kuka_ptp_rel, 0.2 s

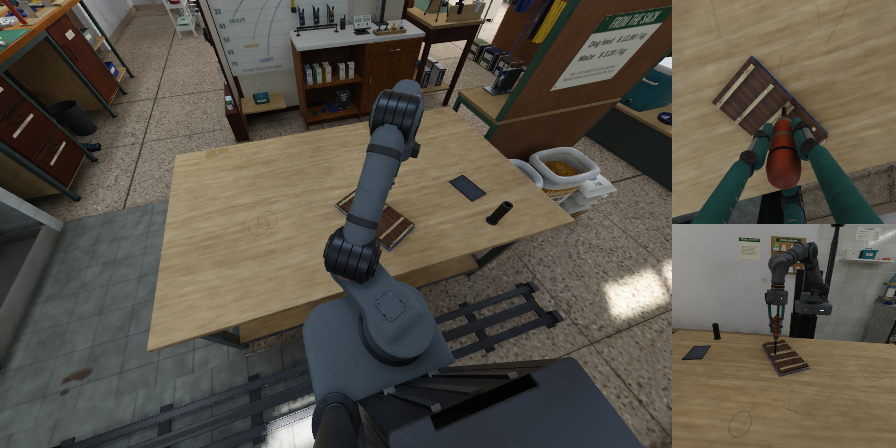R joints -19 58 40 79 -20 71 97, 546 -222 175, 0 0 -100, 41 -91 0, 33. Torso joints 741. Base. Camera 7 149 803, 54 -16 -83, -29 -96 0

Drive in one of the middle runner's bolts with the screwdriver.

GRIP(0.0)
